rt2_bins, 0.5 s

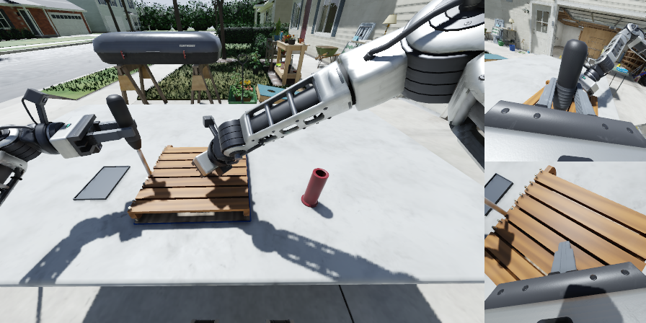R 493 109 69, 44 46 -77, 73 -69 1, 0. L 479 272 212, 35 -94 -1, -94 -35 -1, 34. Base. Head 0 40. Camera 123 -1 404, 77 0 -64, 0 -100 0

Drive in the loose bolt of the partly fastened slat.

0 128 128 128 128 128 128 254 128 128 128 128 128 128 200 128 128 128 128 128
